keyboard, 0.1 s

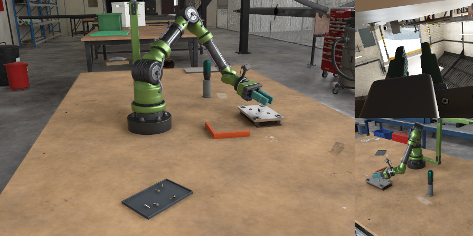R 348 358 1271, 59 30 -75, 78 0 62, 22. Camera 1199, -1 32 95, 100 2 0

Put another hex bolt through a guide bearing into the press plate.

> a1 r1 s22 i2 j1
